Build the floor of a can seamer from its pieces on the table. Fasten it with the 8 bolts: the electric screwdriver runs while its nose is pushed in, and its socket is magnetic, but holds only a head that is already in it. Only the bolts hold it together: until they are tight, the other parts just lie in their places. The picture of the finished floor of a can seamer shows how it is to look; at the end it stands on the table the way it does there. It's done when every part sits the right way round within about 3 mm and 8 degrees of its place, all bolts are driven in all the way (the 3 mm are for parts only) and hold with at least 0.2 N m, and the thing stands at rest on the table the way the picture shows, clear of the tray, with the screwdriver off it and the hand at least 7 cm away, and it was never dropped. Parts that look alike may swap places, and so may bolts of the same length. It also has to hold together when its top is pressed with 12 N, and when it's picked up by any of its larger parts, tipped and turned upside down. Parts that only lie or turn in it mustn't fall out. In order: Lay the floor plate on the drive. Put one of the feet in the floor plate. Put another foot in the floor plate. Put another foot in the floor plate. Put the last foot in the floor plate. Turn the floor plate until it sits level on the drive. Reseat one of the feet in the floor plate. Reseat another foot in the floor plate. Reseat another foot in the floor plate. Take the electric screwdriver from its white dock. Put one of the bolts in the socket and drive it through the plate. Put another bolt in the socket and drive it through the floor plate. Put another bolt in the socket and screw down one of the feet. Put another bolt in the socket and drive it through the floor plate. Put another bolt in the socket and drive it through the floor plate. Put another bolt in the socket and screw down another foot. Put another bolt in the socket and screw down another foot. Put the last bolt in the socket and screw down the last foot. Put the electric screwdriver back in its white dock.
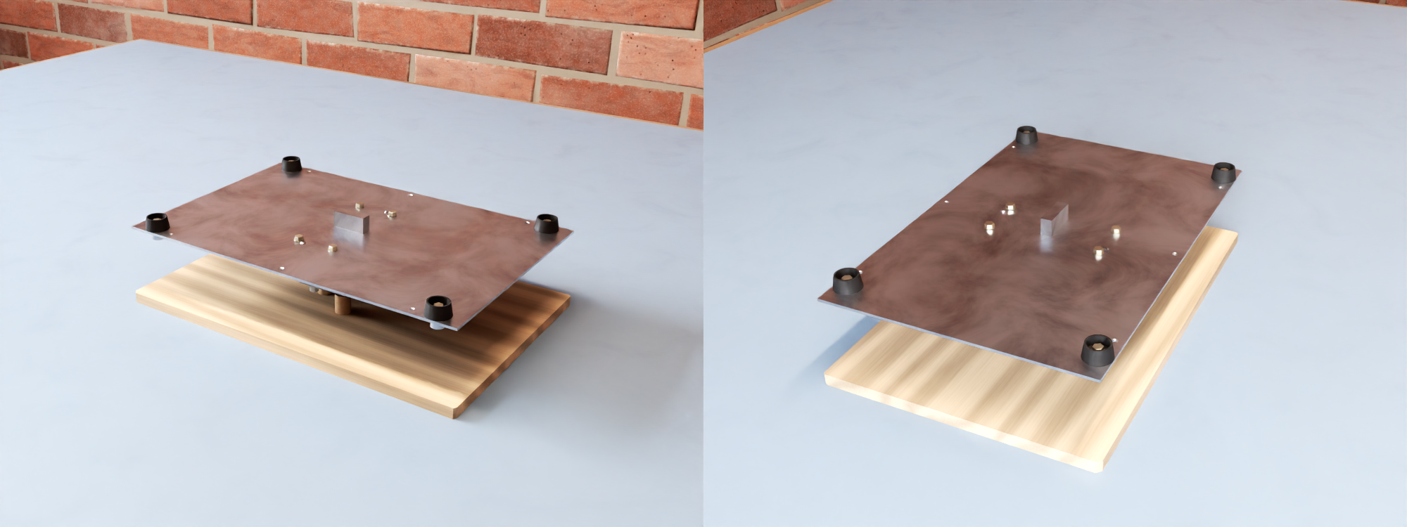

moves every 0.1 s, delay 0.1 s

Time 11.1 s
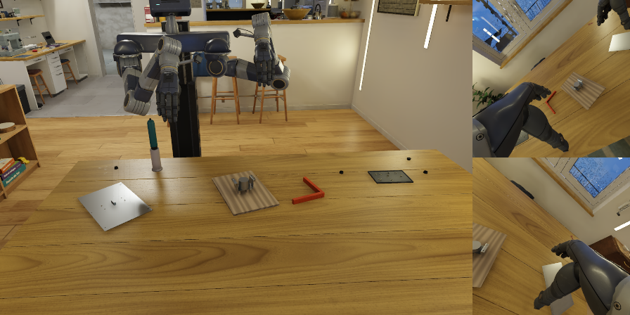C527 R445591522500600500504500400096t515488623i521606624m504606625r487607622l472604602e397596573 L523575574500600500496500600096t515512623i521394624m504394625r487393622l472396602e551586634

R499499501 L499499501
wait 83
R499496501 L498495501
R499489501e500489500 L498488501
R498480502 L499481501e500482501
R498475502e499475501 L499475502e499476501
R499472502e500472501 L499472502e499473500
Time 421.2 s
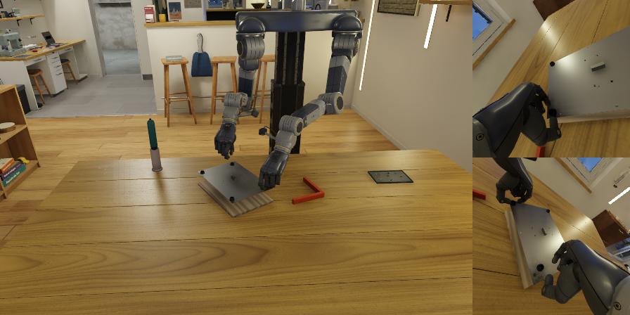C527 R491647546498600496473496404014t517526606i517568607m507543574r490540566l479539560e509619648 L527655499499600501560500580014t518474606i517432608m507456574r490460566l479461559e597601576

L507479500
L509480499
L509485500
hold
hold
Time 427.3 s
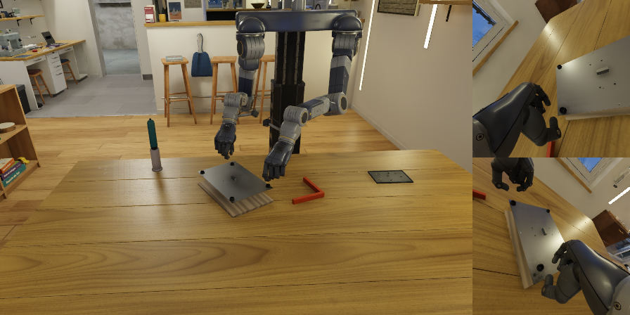C527 R491649546498600496473496404014t517526606i517568607m507543574r490540566l479539560e509619648 L531646498499600501560500580014t518474606i517432608m507456574r490459566l479461559e601602575

R507518493
R504514497499500501500 L501499500
R502508501
R501503502
R501500501500500500500
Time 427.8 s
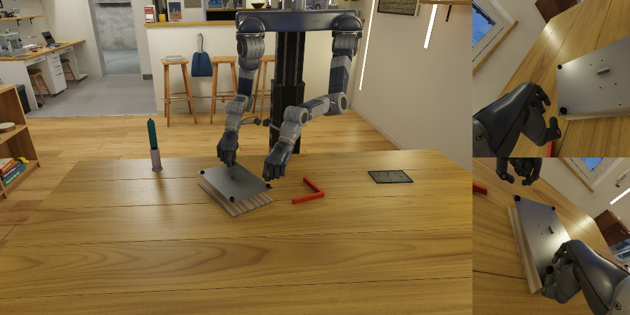C527 R493655544498600495473495404014t517526606i517568607m507543574r490540566l479539560e508619648 L531646498499600501560500580014t518474606i517432608m507456574r490459566l479461559e601601575

hold
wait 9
R501499501
R502498501
Rt500505500i500495500
hold
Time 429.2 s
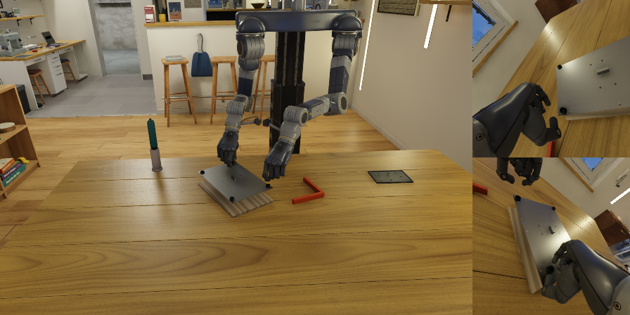C527 R493655544498600495473495404013t517527606i517567607m507543574r490540566l479539560e508619648 L531646498499600501560500580014t518474606i517432608m507456574r490459566l479461559e601601575

hold
Ri500495500
Rt500501500
Rt500501500i500495500
Rt500503500i500495500
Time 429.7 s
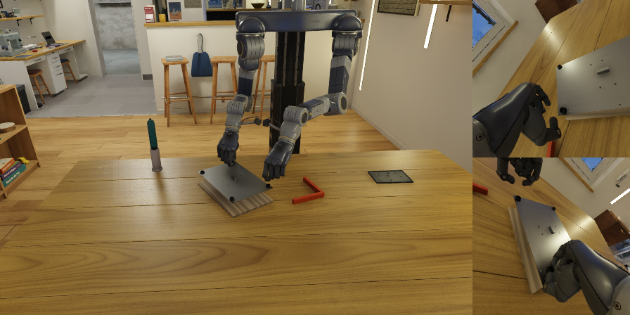C527 R493655544498600495473495404005t517532606i518560608m507543574r490540566l479539560e508619648 L531646498499600501560500580014t518474606i517432608m507456574r490459566l479461559e601601575

Rt500503500i500495500
Rt500500499i500499499l500500499
Rt501501498i501498498m500500498r500500498l500501498
Rm500500497r500500497l501500497
Rt501503499i501497499m500500497l501500497
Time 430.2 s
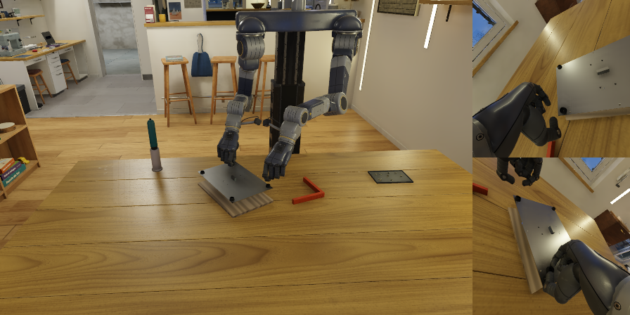C527 R493655544498600496473495404004t518532606i519559608m507543573r490540564l479539558e508619648 L531646498499600501560500580014t518474606i517432608m507456574r490460566l479461559e601601575

R501497501t500503499i500497499m500500497r500500497l500500497
R501492501m500500497r500501498l500501498
R501490501r500501498
R501494501
hold
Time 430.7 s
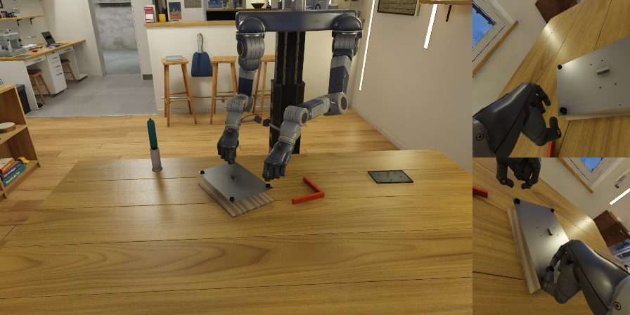C527 R493652544498600495473495404003t518533607i518559608m507543569r490541561l479540555e508619647 L531646498499600501560500580014t518474606i517432608m507456574r490460566l479461559e601601575

hold
hold
Ri501496498
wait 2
Rt499502499
hold
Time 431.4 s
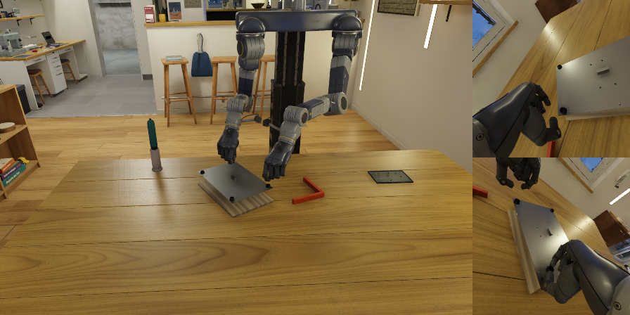C527 R493652544498600495473495404003t518533607i518559608m507543569r490541561l479540555e508619647 L531646498499600501560500580014t518474606i517432608m507456574r490460566l479461559e601601575

hold
hold
hold
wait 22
Rt501502499
hold
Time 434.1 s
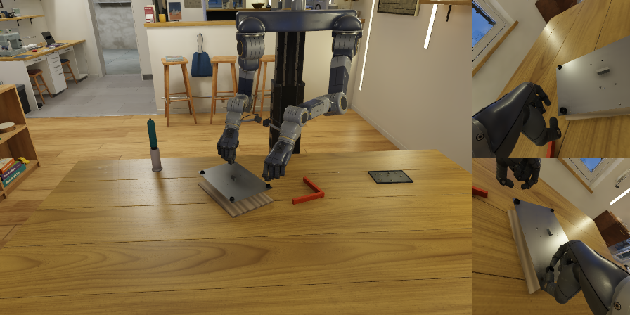C527 R493652544498600495473495404003t517533607i518559608m507543569r490541561l479540555e508619647 L531646498499600501560500580014t518474606i517432608m507456574r490460566l479461559e601601575

hold
Rt500502499
hold
hold
hold
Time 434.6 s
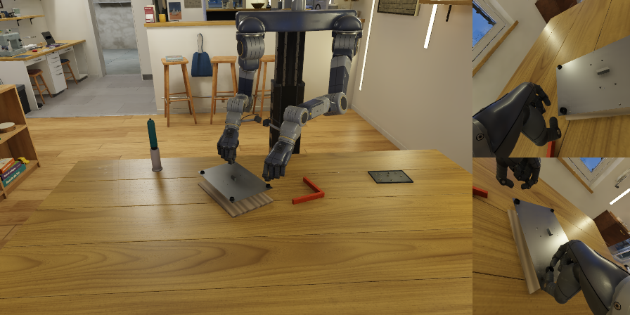C527 R493652544498600495473495404003t518533607i519558608m507543569r490541561l479540555e508619647 L531646498499600501560500580014t518474606i517432608m507456574r490460566l479461559e601601575

R502499503
R504499508500500499500
R505499512
R505500511500500499500
R504501507
hold
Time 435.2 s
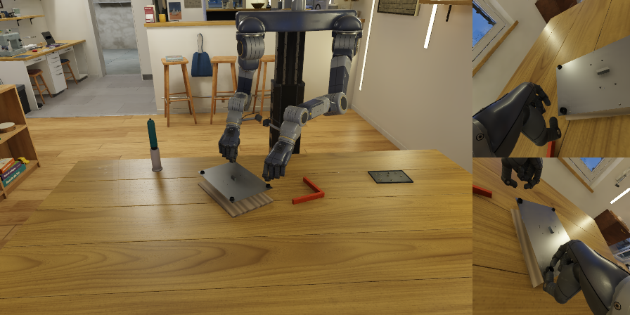C527 R495652548499600496473496404003t518533607i519558608m507543569r490541561l479540555e507617652 L531646498499600501560500580014t518474606i517432608m507456574r490460566l479461559e601601575

hold
R500499501 L501499501
hold
hold
hold
hold
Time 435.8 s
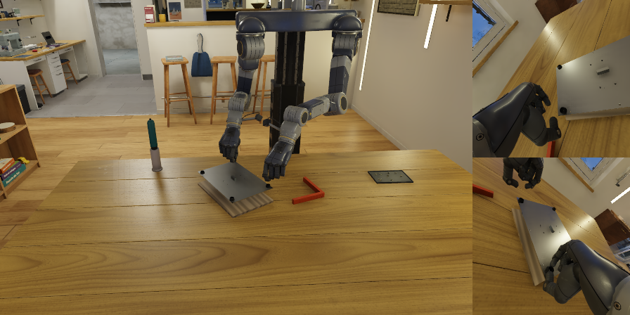C527 R495653548499600496473496404003t518533607i519558608m507543569r490541561l479540555e507617652 L531646498499600501560500580014t518474606i517432608m507456574r490460566l479461559e601601575

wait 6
Rt499502499
hold
hold
hold
hold
R501502501502500501500
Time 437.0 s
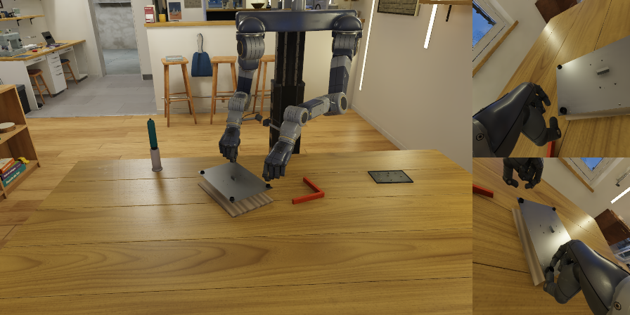C527 R495653548499600496473496404003t517533607i519558608m507543569r490541561l479540555e507617652 L531646498499600501560500580014t518474606i517432608m507456574r490460566l479461559e601601575

R501504501504500502500
R501504500503500501500
R501504501t500502499i500497499
R500503501t500501499i500499499
Rt500499500i500501500
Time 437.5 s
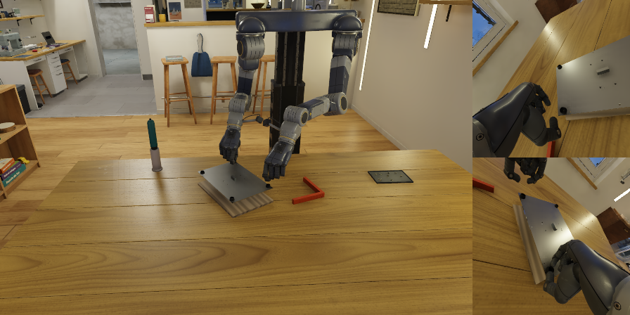C527 R495655548498600500473499404003t517533607i518558608m507543569r490541561l479540555e507618650 L531646498499600501560500580014t518474606i517432608m507456574r490460566l479461559e601601575

Rt500498500i500502500
Rt500496501i500504500
Rt500494501i499508500m500500501r500500501l500500501
Ri499507500m500500503r500499503l500499502
Rt500497499m500500504r500499504l500499503
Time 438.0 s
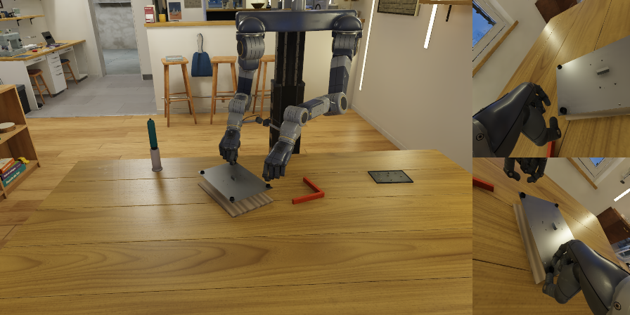C527 R495655548498600500473499404011t517528608i518564608m507543569r490541561l479540556e507618650 L531646498499600501560500580014t518474606i517432608m507456574r490460566l479461559e601601575

Rm500500504l500499503
Rt500500499r500500502l500500502
R501498501
R500491502r500500501
R498481504
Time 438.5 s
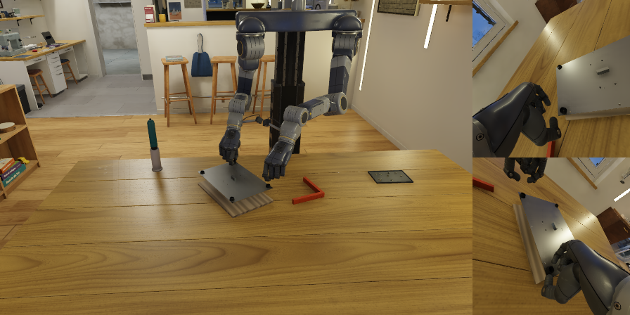C527 R495654548498600500473499404015t517526607i517567608m507543574r490540566l479539559e507618650 L531646498499600501560500580014t518474606i517432608m507456574r490460566l479461559e601601575

R496478506
R495481507
R496489505
hold
R501499501
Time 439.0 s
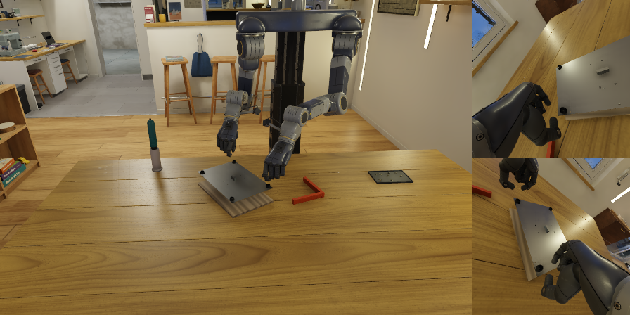C527 R493646550498600500473499404014t517526607i517567608m507543574r490540566l479539559e508618650 L531646498499600501560500580014t518474606i517432608m507456574r490460566l479461559e601601575

Rm500500501
hold
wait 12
R497499498
R489500493500502500500
R480501487499505500500
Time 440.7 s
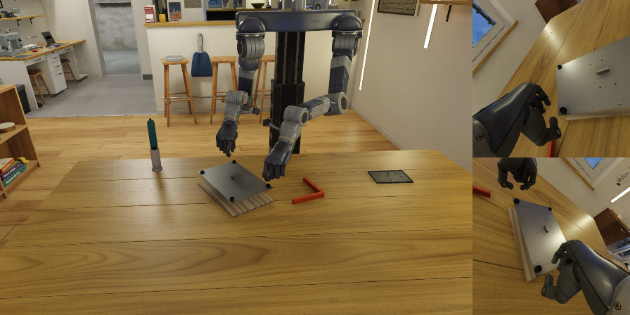C527 R491646549498600500472499404014t517526607i517567608m507543574r490540566l479539559e509619647 L531646498499600501560500580014t518474606i517432608m507456574r490460566l479461559e601601575

R472500482499507501500
R467500480499507501500
R466500479498507500500
R466500479498507500500
R466499479498507501500
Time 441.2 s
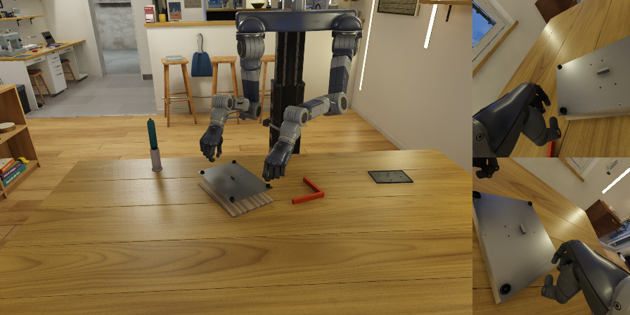C527 R473647537498600498460497408014t517526607i517567608m507543574r490540566l479539559e519624626 L531646498499600501560500580014t518474606i517432608m507456574r490460566l479461559e601602575

R470499481498507501500
R477499486498506501500
R486499491
R494499497
R499499500500501501500
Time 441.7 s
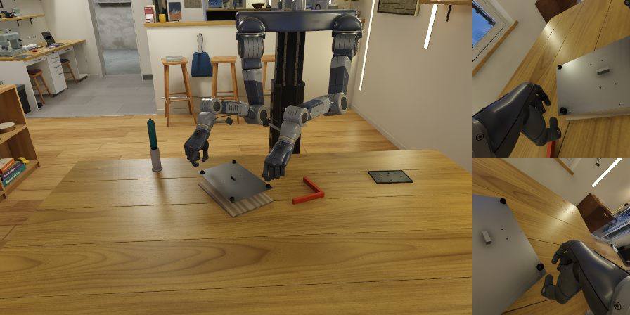C527 R462647530498600496453495412014t517526607i517567608m507543574r490540566l479539559e522624610 L531646498499600501560500580014t518474606i517432608m507456574r490460566l479461559e601602575

R501499501
hold
hold
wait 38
R502501500
R504507496
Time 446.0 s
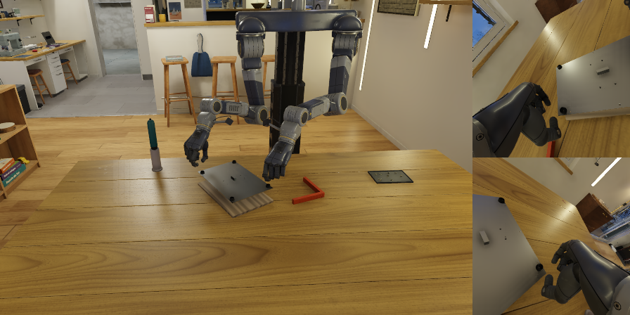C527 R462647530497600496452495412014t517526607i517567608m507543574r490540566l479539559e522624611 L531646498499600501560500580014t518474606i517432608m507456574r490460566l479461559e601602575

R506512493
R506514493
R504513496
R502509499
R501506501
